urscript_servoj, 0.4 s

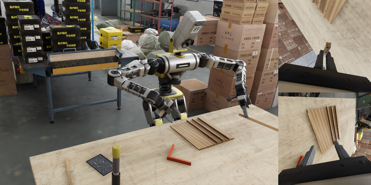R joints 59 82 -69 111 124 -58 18, 384 -246 157, 10 71 -70, 2 70 71, 60. L joints 71 67 -90 113 41 -29 -80, 528 216 134, 72 -38 -58, -17 72 -68, 10. Torso joints 376. Base. Camera 1479 -1127 897, -80 46 -39, 48 88 5
servoj([1.0249, 1.4330, -1.2046, 1.9458, 2.1670, -1.0170, 0.3091]) # right
rq_move(117) # right
servoj([1.2442, 1.1728, -1.5746, 1.9788, 0.7169, -0.5042, -1.3993]) # left
rq_move(232) # left
set_torso([0.376])
set_base([0.000, 0.000, 0.0000])

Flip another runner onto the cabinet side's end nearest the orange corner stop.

servoj([0.9877, 1.0853, -1.3752, 2.1246, 0.3602, -0.4640, -1.0232]) # left
rq_move(255) # left
